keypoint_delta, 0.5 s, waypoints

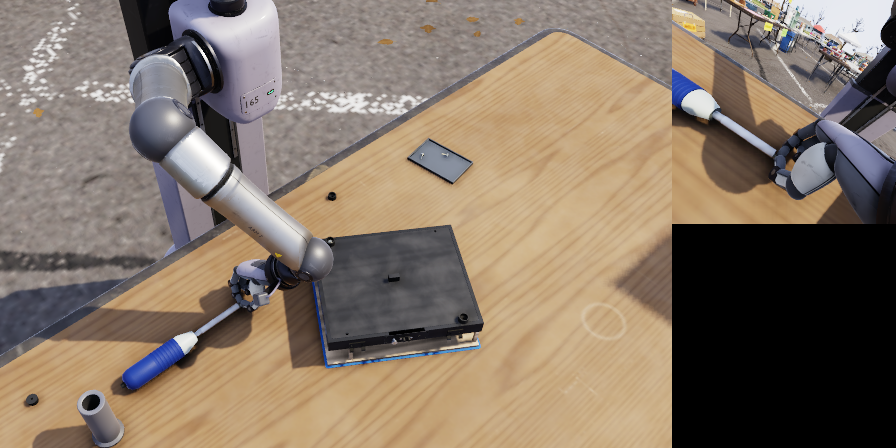R -151 1016 669, -28 93 -25, -67 0 75, 0, tips 15 33 90, 16 43 92, 6 37 56, -8 35 50. Base. Camera 1788, 1 77 64, 100 -1 0

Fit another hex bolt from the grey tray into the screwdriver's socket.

R497499502501499500501499500t501503499i501497498r500500500 B500500500
